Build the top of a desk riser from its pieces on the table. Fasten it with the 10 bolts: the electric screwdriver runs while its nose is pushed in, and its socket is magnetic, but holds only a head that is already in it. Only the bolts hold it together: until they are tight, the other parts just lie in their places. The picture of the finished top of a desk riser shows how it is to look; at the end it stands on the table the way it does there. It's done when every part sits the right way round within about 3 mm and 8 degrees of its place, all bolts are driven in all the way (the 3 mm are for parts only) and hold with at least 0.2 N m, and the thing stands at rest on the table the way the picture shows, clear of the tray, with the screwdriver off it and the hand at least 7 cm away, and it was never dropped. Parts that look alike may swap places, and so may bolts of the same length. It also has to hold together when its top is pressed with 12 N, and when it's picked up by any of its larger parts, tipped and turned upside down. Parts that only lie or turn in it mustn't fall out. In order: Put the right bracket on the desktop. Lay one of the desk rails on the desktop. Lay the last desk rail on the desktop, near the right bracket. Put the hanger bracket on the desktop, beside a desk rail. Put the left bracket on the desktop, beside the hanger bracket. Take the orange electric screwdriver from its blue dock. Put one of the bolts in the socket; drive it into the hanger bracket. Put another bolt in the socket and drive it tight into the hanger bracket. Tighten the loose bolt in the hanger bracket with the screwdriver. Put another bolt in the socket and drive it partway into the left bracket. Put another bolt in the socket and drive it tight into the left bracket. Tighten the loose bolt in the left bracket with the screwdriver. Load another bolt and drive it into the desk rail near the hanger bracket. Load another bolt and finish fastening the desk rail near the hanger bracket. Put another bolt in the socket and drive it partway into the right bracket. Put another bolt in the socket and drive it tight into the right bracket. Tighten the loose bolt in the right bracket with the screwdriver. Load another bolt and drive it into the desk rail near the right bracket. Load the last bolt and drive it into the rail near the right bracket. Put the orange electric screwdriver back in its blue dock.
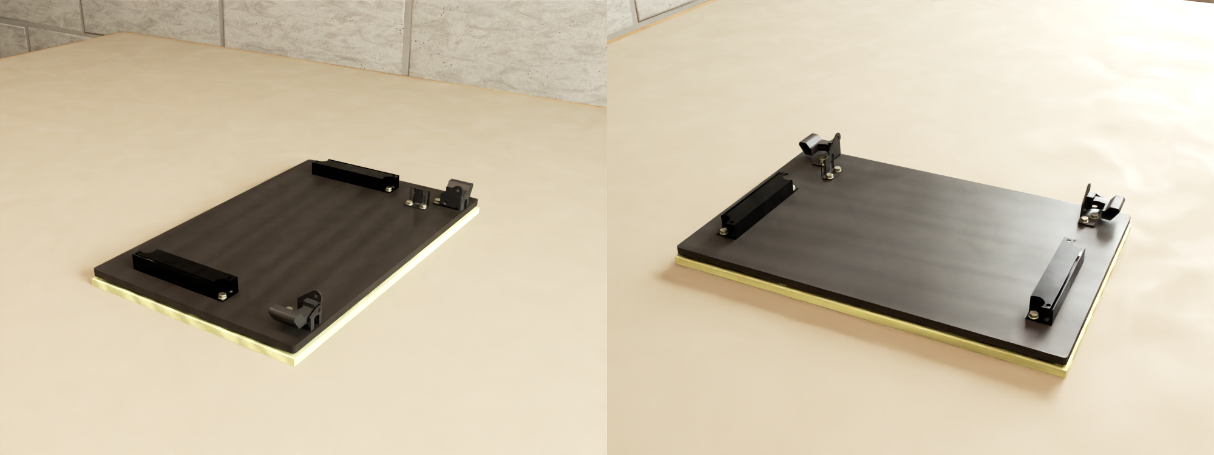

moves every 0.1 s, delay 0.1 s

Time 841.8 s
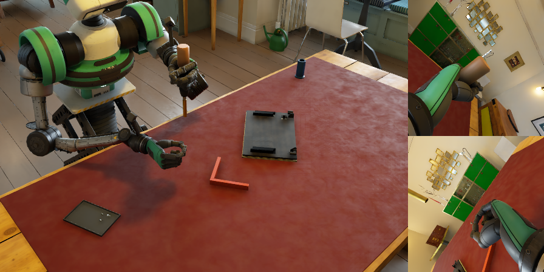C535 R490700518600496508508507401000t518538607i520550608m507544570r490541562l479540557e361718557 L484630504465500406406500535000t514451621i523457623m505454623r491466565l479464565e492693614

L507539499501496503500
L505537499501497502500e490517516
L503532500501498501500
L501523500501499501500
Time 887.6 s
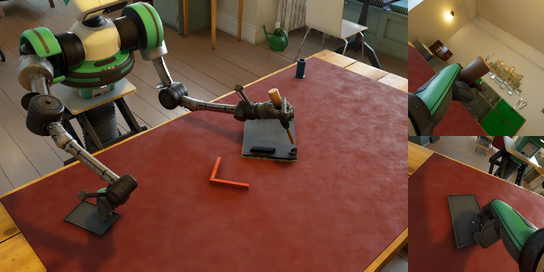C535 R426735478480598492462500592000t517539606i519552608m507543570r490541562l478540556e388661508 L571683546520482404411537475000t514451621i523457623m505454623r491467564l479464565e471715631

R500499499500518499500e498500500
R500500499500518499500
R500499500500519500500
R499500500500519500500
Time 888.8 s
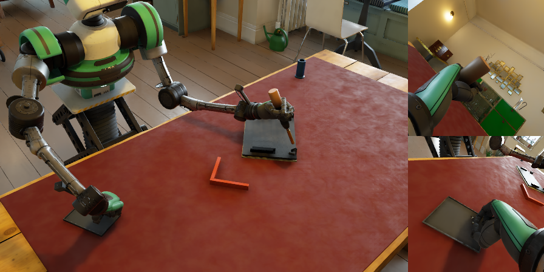C535 R426735478480598509541501591000t517539606i519552608m507543570r490541562l478540556e375662505 L571683546520482404411537475000t514451621i523457623m505454623r491467564l479464565e471714631

R499500500500519500500
R500499500500519499500
R499499499500518499500
R499499499500518500500
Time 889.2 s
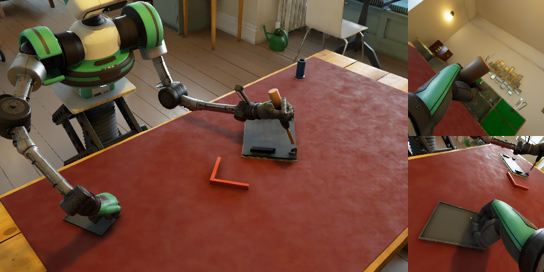C535 R426734478483598514567500574000t517539606i519552608m507543570r490541562l478540556e364661504 L571683546520482404411537475000t514451621i523457623m505454623r491467564l479464565e471714631

R499499500500519500500
R499499500500519499500
R498499500500519499500e477494501
R499499500500518500500
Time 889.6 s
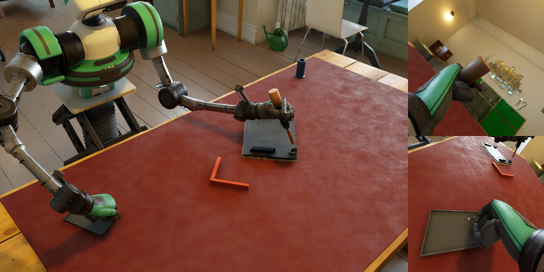C535 R426734477487598518582501557000t517539606i519552608m507543570r490541562l478540556e356660504 L571683546520482404411537475000t514451621i523457623m505454623r491467564l479464565e471714631

R499499500500518500500
R499500500500518499500
R498499500500516499500
R499499500500513500500
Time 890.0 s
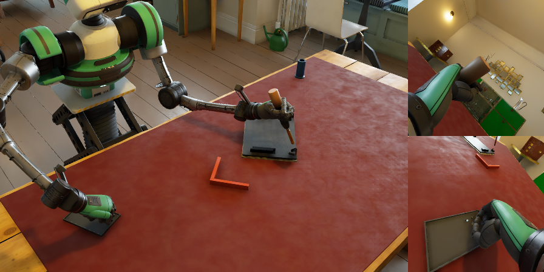C535 R426734477492597521594500533000t517539606i519552608m507543570r490541562l478540556e348658505 L571683546520482404411537475000t514451621i523457623m505454623r491467564l479464565e471714631

R499499500500508500500
hold
hold
hold
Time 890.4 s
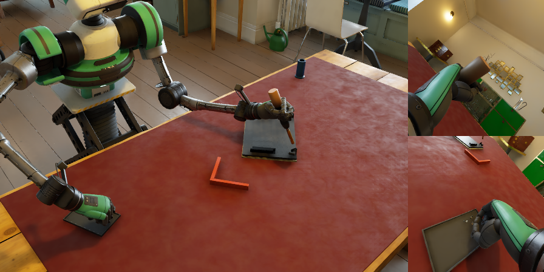C535 R425734477495597522598500521000t517539606i519552608m507543570r490541562l478540556e344657506 L571683546520482404411537475000t514451621i523457623m505454623r491467564l479464565e471714631

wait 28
R503498502499501500500
R508495505498503500500
R514491510497505500500t501502499
R520488513497506500500
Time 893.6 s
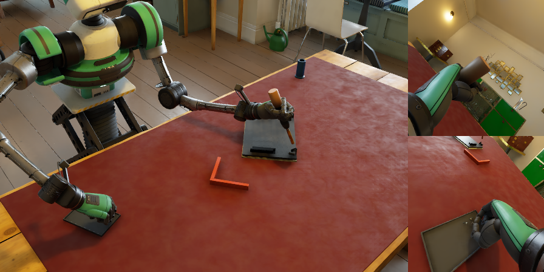C535 R427733478496598521598500519000t517539606i519552608m507543570r490541562l478540556e343657506 L571683546520482404411537475000t514451621i523457623m505454623r491467564l479464565e471714631

R526485517496508500500e500488498
R532482521494509499500
R536480523494511499500
R538477524494512499500
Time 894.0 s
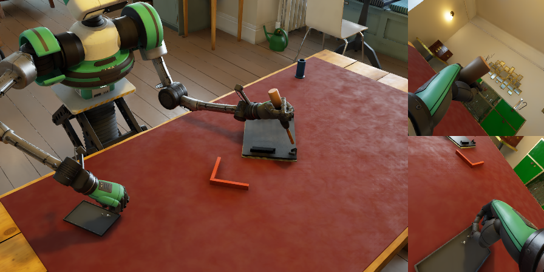C535 R437728485497599515600501508000t518539606i519552608m507543570r490541562l478540556e343653506 L571683546520482404411537475000t514451621i523457623m505454623r491467564l479464565e471715631

R537479524496513498500 L495495498501500501500
R536480524500514495500e515485497 L489491494501501502500
R532482521504515492500 L481483490502502503500
R528483519506515491500 L473476486502502504500
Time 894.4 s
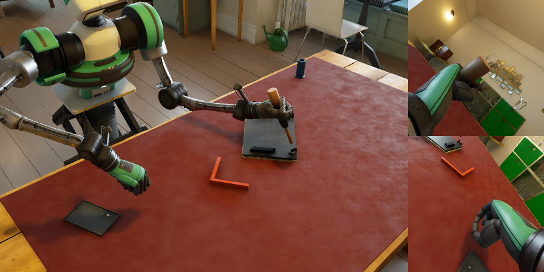C535 R453719494503599510599498490000t518539606i519552608m507543570r490541562l478540556e349647504 L569682544520482404410536475000t514451621i523457623m505454623r491467564l479464565e471715632

R524487517508514490500 L467473484503503505500
R522488514508513489500 L465469482503504505500
R519490512509513489500 L464470481503504506500
R518491511510512489500 L464469481502504506500
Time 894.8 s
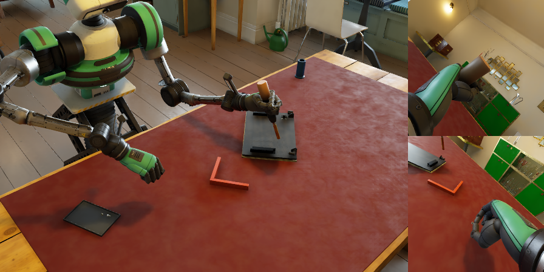C535 R465713502519596518594487470000t518539606i519552608m507543570r490541562l478540556e352646504 L556671538517486402407531480000t514451621i523457623m505454623r491467564l479464565e474715639

R516492510511511489500 L464469481503504506500
R515492510511511488500 L463468481503503505500
R513493509511511488500 L463468481503503505500e511493487
R512494509511511488500 L464468481503504505500
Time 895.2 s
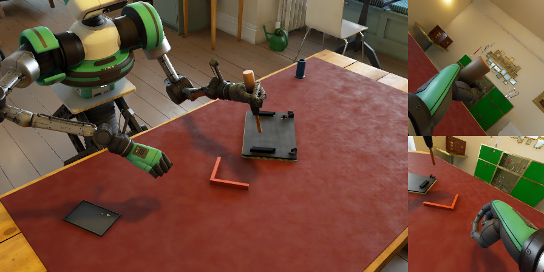C535 R473709507538589527585479452000t518539606i519552608m507543570r490541562l478540556e352650504 L541659530513490401404522485000t514451621i523457623m505454623r491467564l479464565e478712638

R512495509511511488500 L464468482503504505500
R512495508511510488500 L464468482502504506500e509488476
R511496507511510488500 L464468481503504506500e516483477
R511496508511510488500t499501499 L464467481503504506500e522477477
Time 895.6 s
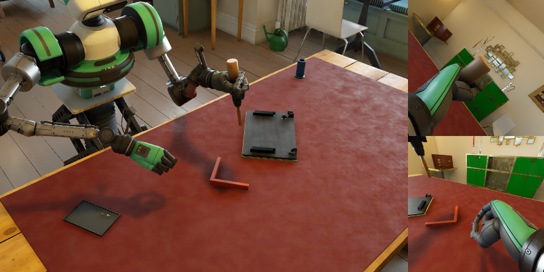C535 R479707510556576533573474437000t518539606i519552608m507543570r490541562l478540556e351662505 L526646522509493401402515490000t514451621i523457623m505454623r491467564l479464565e481709629

R511496508511510488500 L464467482503503505500e521474475
R511496507511510488500 L464468482503503505500e519471473
R511496508511510488500t500502499 L465470482503504505500e516469473
R510497508511510487500 L468472484503503505500e515468475
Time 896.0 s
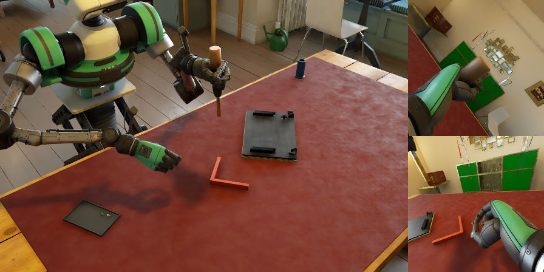C535 R484705513572560535559475423000t517539606i519551608m507543570r490541562l478540556e351676510 L511633514505497400400507495000t514451621i523457623m505454623r491467564l479464565e489699619

R510497508511510487500 L475478488502502504500e515470482
R511497508511509488500e508537524 L483484492502502503500e514475489
R512497509511509488500 L492491496
R511497509511510488500 L497495499e504493499
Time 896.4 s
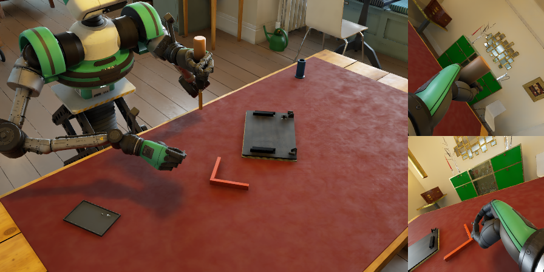C535 R489703517585541533544479413000t517539606i519551608m507543570r490541562l478540556e353692519 L500624508502499400400501498000t514451621i523457623m505454623r491467564l479464565e495687611

R511498510512510488500
R512496510511510488500e517534539
R512497509511510488500
R512497509511510488500
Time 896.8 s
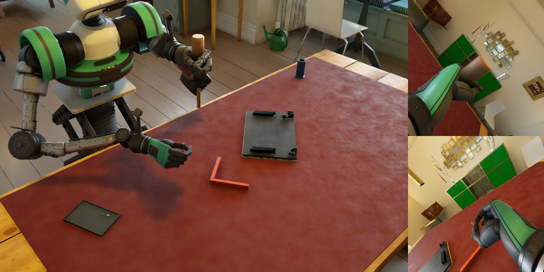C535 R494701520594520526528488405000t517539606i519551608m507543570r490541562l478540556e358707533 L499624508501500400400500499000t514451621i523457623m505454623r491467564l479464565e496685610

R511497509511510488500
R511496509510509488500e523520550
R509497508509508490500
R507498506507506493500
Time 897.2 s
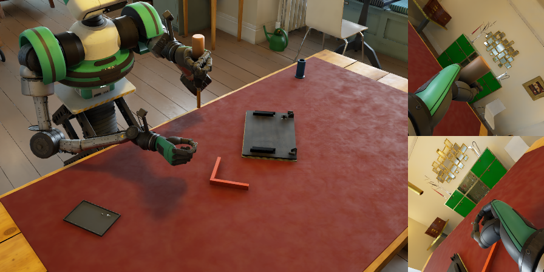C535 R499699523599501514514500401000t517539606i519551608m507543570r490541562l478540556e367717553 L499623508501500400400500499000t514451621i523457623m505454623r491467564l479464565e496685610

R503499504504503496500
R501499502
hold
hold
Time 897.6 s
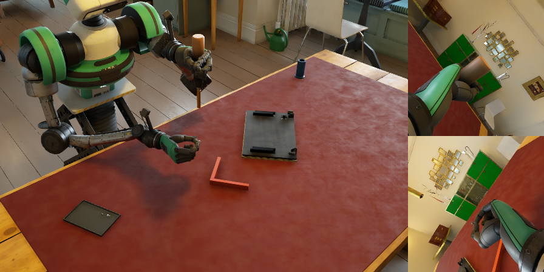C535 R501698524599494509509506401000t517539606i519551608m507543570r490541562l478540556e371719562 L499623508501499400400500499000t514451621i523457623m505454623r491467564l479464565e496685610

hold
hold
Rt501501499
hold
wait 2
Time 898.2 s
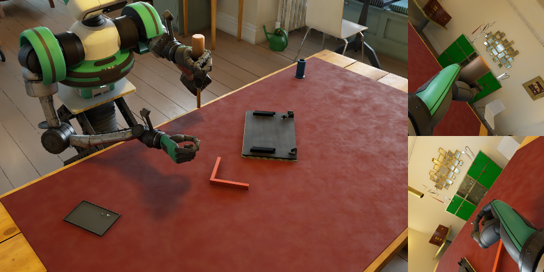C535 R501698524599494509509506401000t518539606i519551608m507543570r490541562l478540556e371719562 L499623508501500400400500499000t514451621i523457623m505454623r491467564l479464565e496685610

hold
hold
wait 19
L501505500501501501500
L503512500502502503500
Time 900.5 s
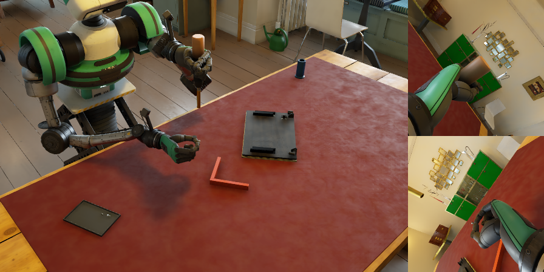C535 R501698524599494509509506401000t518539606i519551608m507543570r490541562l478540556e371719562 L499624508501499400400500499000t514451621i523457623m505454623r491467564l479464565e496685610

L506523499502503505500e501511512
L509532498503504506500
L511540497503505507500
L511542496504505507500e500516521
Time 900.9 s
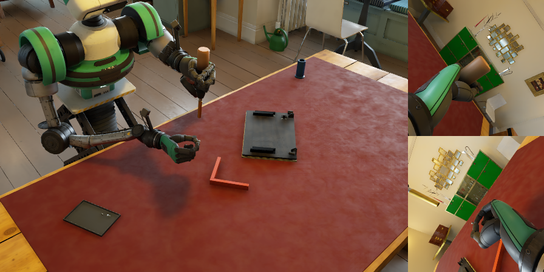C535 R501698524599494509509506401000t518539606i519551608m507543570r490541562l478540556e371719562 L502635507496502400400493504000t514451621i523457623m505454623r491467564l479464565e495690614

L508539497503504506500
L503533499502503504500
L500524501502502502500
L498517501e499506509
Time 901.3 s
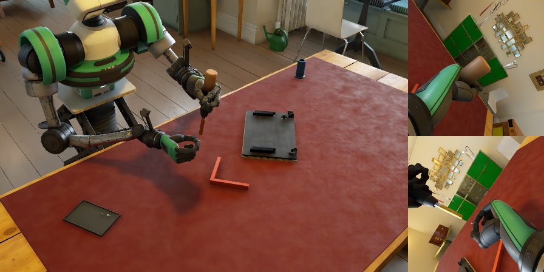C535 R501698524599494509509506401000t518539606i519551608m507543570r490541562l478540556e371719562 L505651506490504401402485509000t514451621i523457623m505454623r491467564l479464565e494696622

L498508501
hold
hold
hold
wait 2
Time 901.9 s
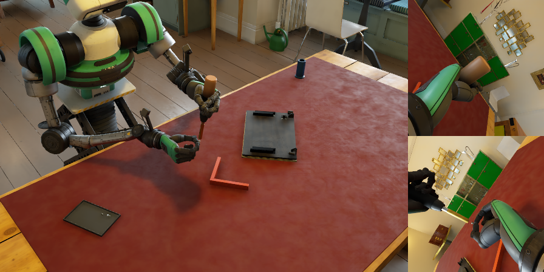C535 R501698524599494509509506401000t518539606i519551608m507543570r490541562l478540556e371719562 L504654506490505401402485510000t514451621i523457623m505454623r491467564l479464565e493698624

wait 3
Rt499501500
hold
hold
Rt500501499
hold
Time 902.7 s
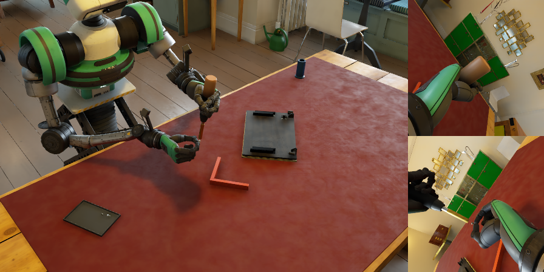C535 R501698524599494509509506401000t517539606i519551608m507543570r490541562l478540556e371719562 L504654506490505401402485510000t514451621i523457623m505454623r491467564l479464565e493698624

hold
hold
hold
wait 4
Rt501502500
